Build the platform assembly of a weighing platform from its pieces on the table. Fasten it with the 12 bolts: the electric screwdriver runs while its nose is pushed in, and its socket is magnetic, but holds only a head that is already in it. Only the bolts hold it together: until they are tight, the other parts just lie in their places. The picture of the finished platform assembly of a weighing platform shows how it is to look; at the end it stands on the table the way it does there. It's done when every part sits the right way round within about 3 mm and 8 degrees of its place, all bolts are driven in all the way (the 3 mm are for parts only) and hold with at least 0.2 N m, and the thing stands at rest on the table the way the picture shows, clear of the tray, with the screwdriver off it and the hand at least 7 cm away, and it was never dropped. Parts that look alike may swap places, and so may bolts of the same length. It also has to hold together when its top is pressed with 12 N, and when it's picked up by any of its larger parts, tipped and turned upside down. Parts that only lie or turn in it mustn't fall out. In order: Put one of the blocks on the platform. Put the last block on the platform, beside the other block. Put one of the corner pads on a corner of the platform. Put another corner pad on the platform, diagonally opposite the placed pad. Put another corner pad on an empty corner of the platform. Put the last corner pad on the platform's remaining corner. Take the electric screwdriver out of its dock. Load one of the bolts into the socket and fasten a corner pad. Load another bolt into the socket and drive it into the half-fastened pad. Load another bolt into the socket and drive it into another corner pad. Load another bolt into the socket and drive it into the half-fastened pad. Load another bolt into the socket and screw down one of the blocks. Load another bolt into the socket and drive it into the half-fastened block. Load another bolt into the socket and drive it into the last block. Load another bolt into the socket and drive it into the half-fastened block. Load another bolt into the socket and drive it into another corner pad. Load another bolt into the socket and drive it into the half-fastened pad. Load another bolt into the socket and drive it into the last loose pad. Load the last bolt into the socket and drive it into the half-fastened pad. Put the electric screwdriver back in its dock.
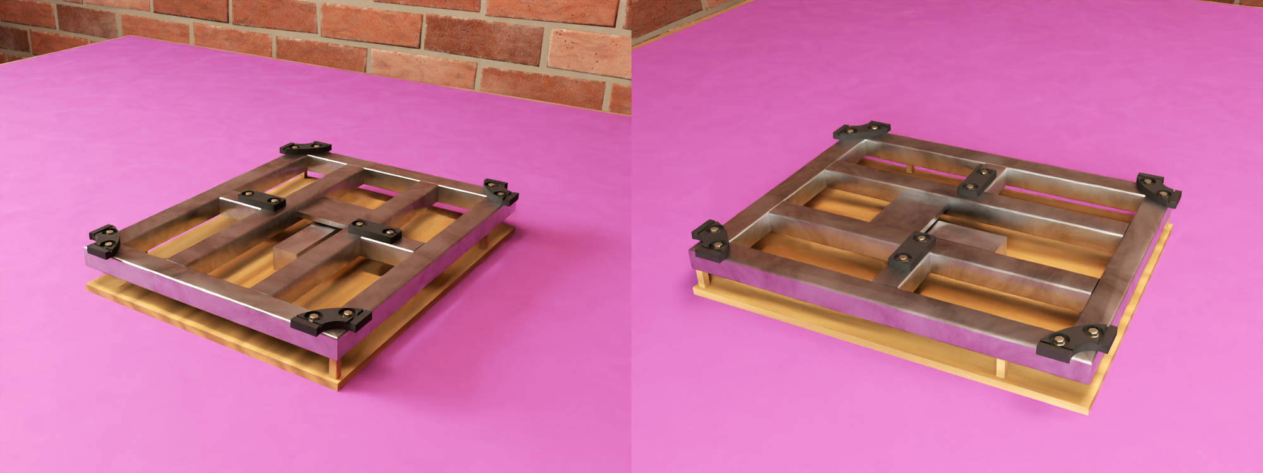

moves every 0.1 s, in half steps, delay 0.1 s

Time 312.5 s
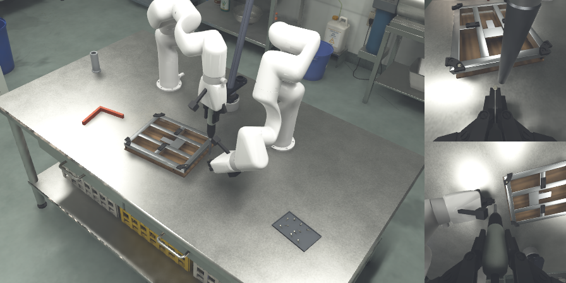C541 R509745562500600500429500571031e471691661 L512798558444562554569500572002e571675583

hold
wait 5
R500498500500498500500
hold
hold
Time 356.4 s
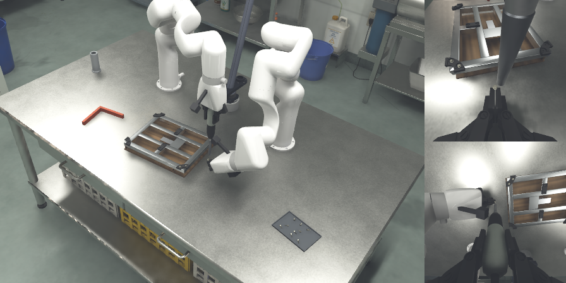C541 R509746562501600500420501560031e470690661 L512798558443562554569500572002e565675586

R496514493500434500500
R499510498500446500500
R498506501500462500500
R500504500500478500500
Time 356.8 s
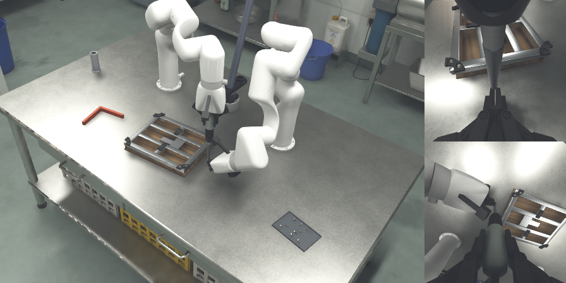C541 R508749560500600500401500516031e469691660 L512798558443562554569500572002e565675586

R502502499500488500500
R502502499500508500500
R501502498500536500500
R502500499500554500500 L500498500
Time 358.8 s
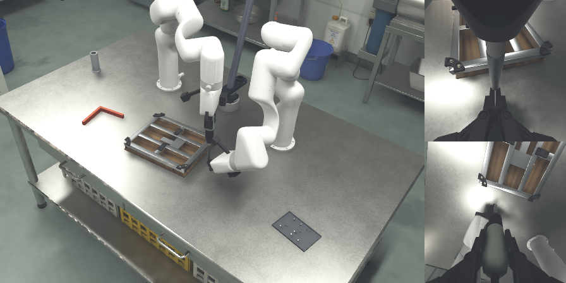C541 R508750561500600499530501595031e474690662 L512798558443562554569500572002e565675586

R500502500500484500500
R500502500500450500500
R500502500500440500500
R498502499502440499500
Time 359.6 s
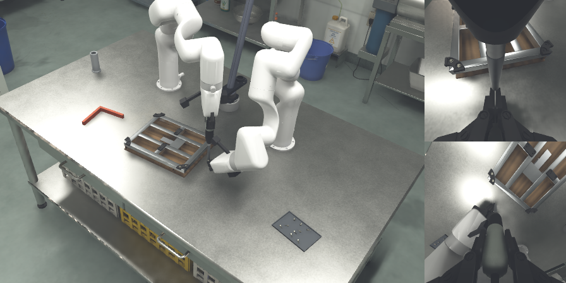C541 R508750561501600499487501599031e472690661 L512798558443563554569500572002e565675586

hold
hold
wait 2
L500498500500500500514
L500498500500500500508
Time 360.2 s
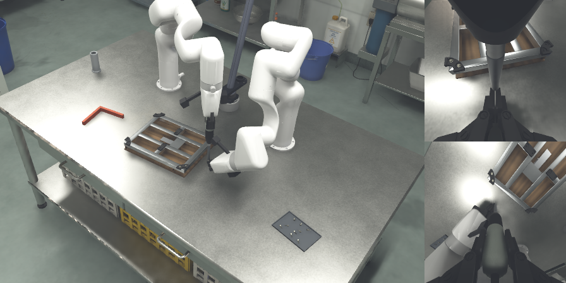C541 R508750561501600499489501599031e472690661 L512798558444563554569500572002e565675586

L500498500
hold
L502502499500500500500
R500488500 L507500494
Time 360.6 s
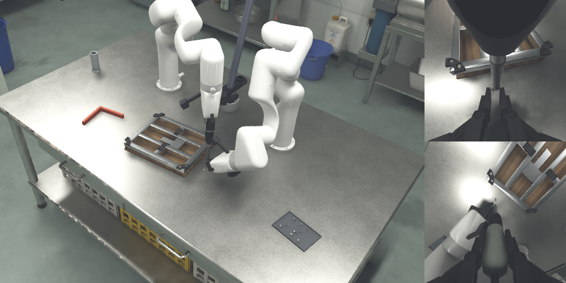C541 R507752561500600500490500599031e473690661 L511798558444563554569500572014e565675586

R500488500 L513500488
R500480500 L526496475
R501470502 L538492465
R501472502 L537490461
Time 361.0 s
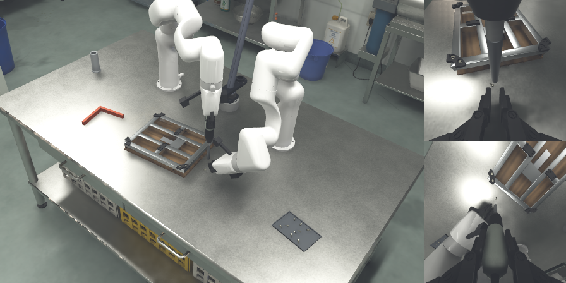C541 R507749561501600499490501599031e472690661 L514798556444563554569500572014e565675585

R502478499 L526494475
L513496488
hold
hold
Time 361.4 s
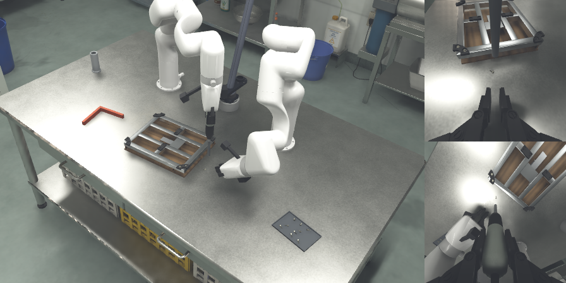C541 R508745561501600499490501599031e473691661 L521796550443563554569500572014e566676583

hold
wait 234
R497496503500498500500
R492494508 L498498501503496495500
R481492515500494500500 L496492501508488490495
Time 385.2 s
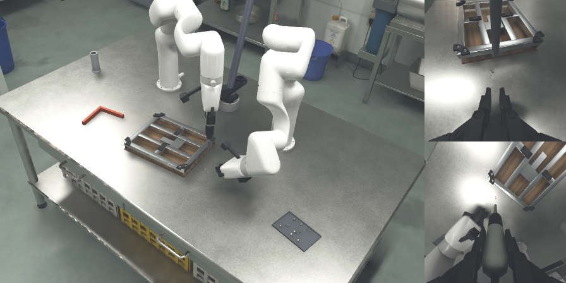C541 R507745561501600499489501599031e473690661 L521796550444563554569500572014e566676583

R462490530500488500500 L492484502513476480500
R443488544500482500500 L491478504519464470500
R433482553500480500500 L487474507524456465504
R431486559500478500500 L486472508525450462500
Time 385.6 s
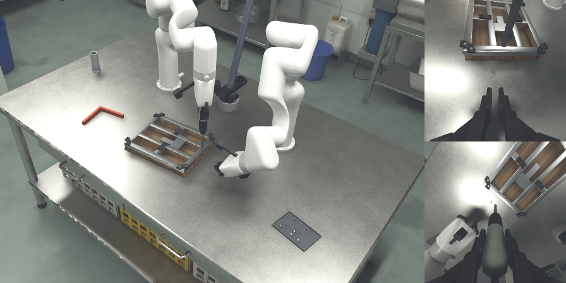C541 R500743567501600499481501598031e468683669 L519793550444566551555484582007e570674587

R428488558500478500500 L484470508527448462500
R428490558500478500500 L486472508527448462500
R431490559502478499500 L485474506526446464500
R429490560500478500500 L485476504526444466500
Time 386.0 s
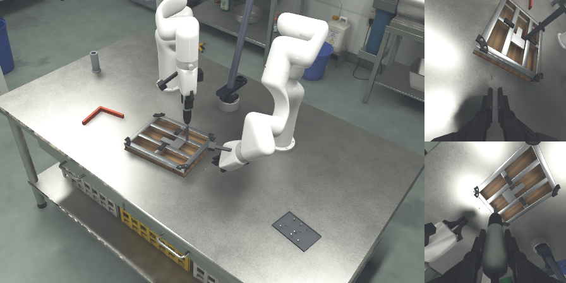C541 R484741580501600499464501593031e463674685 L516787552445572543513456589008e580670595

R427494562501478502500 L485480506526444466500
R427496562502478499500 L483480506527442468500
R430498557502480499500 L484484508525444471500
R424502557500480500500 L486486508525442471500
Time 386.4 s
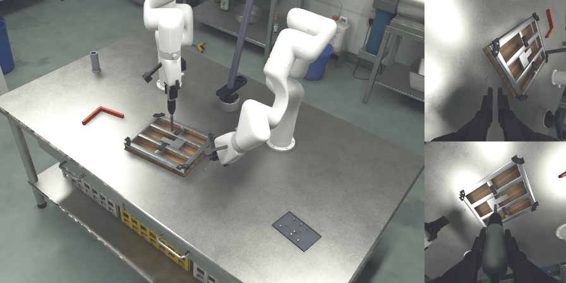C541 R469740593501600499449501586031e460670700 L512782553447577536464442573008e588670600

R427504554500478500500 L486488508525440471500
R431506553501478502500 L486492508524440473500
R435508552501480502500 L485494506523440476500
R442508548500482500500 L486498508525436477500
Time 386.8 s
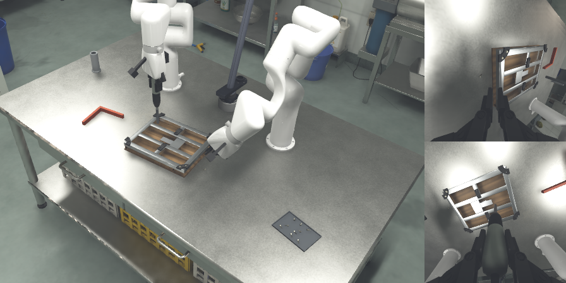C541 R453741605501600499436501576031e459669712 L508779554450582528427443537008e592670605

R463506532502488499500 L485498506524438479500
R478502518502494499500 L486502508524436479500
L485506506522438480500
L484510508522436482500
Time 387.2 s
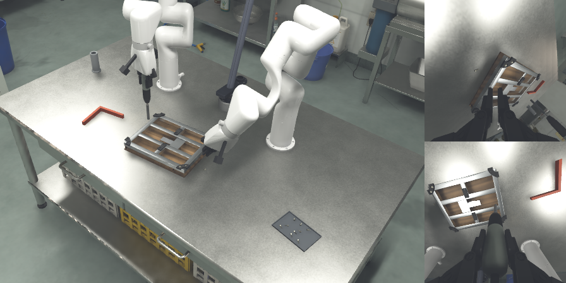C541 R444743613501600500428501570031e459670718 L505779555453586520412454488008e593670607

R502498499 L486512508521436484500
L486514508521434484500
L487516505519434487500
L486518508519434487500
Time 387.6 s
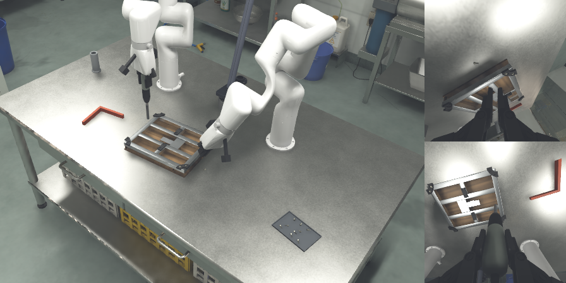C541 R444743613501600500429501570031e459670718 L502782557456589513425471441008e590669608

L486520508520434489500
L485520504518434491500
L486524504517432494500
L485526506515434494500
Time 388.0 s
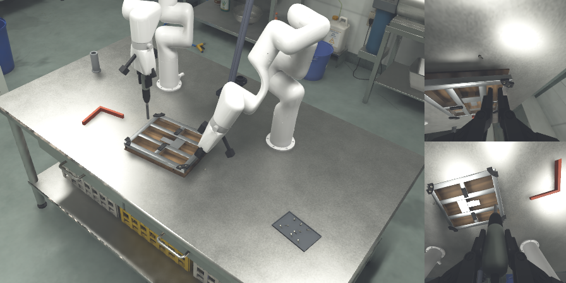C541 R444743613501600500429501570031e459670718 L499786558460591505462488408008e586669607

L487524507514440496500
L489518505512450497500
L493512504508468498500
L494506502504484499500
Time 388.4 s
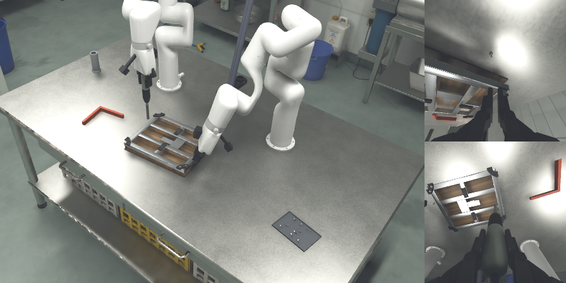C541 R444743613501600500429501570031e459670718 L496791559462593497506499400008e580670605

L496502501502492499500
L499500498
hold
hold
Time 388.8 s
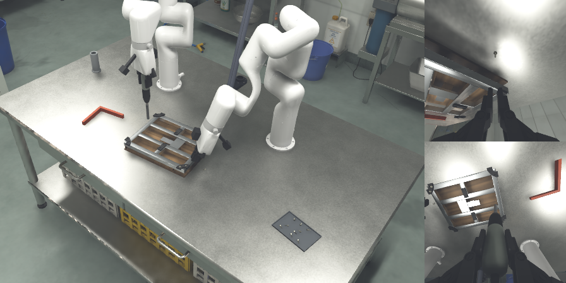C541 R444743613501600500429501570031e459670718 L496792559463593496514501401008e578670605

hold
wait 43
L504504501
L511510501
L521518503
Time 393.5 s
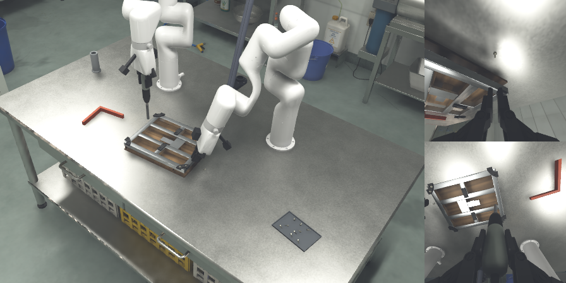C541 R444743613501600500429501570031e459670718 L496792559463593496513501401008e579670605

L530526503
L526536504
L513542503
L504536501
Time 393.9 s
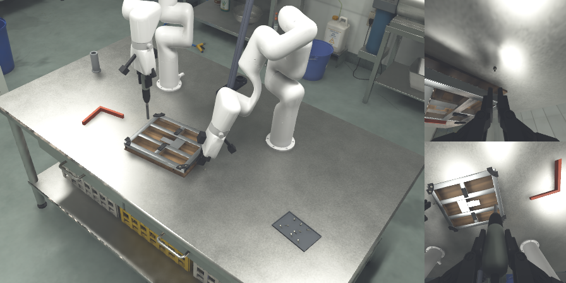C541 R444743613501600500429501570031e459670718 L501798560463593496513501401008e576670603

L502528501
L501520502
L500514500
L500510500
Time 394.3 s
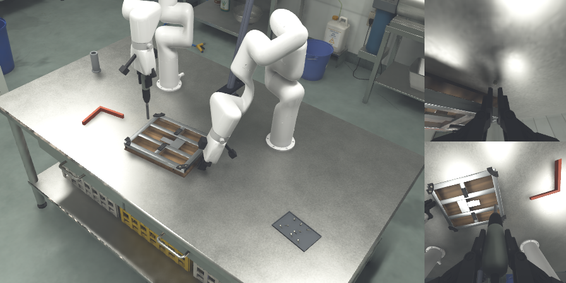C541 R444743613501600500429501570031e459670718 L502804560463593496513501401008e569672599

L500508500
L498506501
hold
L502504501
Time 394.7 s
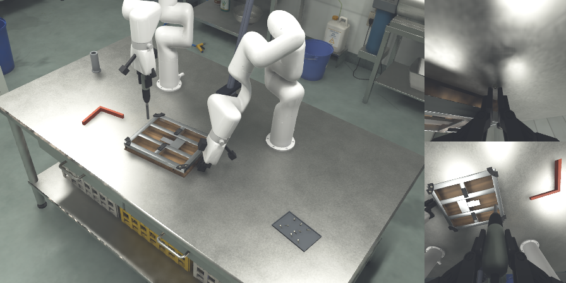C541 R444743613501600500429501570031e459670718 L502806560463593496513501401008e567672598

hold
L502504499500500500500
hold
hold
